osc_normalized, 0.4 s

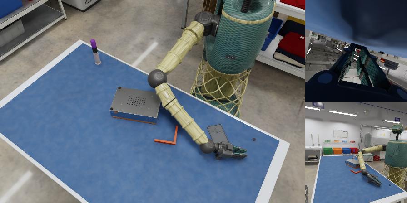R 734 199 795, -25 91 -32, -97 -26 0, 16. Base. Camera 1462 -103 2132, -56 -20 -81, -32 95 -1

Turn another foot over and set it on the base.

[-0.016, 0.072, 0.031, -0.605, -0.157, 0.004, 0.84, 0.000, 0.000, 0.000]
